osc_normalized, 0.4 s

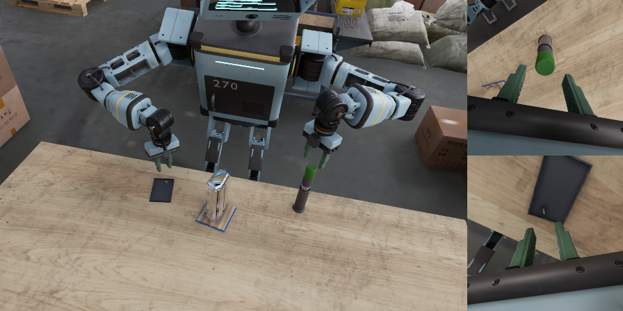R 361 -219 81, 0 1 -100, 69 -72 0, 30. L 366 300 252, 0 0 -100, 66 75 0, 55. Base. Camera 1243 134 1007, -73 -8 -67, -18 98 8

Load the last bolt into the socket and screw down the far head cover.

[0.000, 0.000, 0.000, 0.000, 0.000, 0.000, 0.45, 0.000, 0.000, -0.062, 0.000, 0.000, 0.000, 0.00, 0.000, 0.000, 0.000]
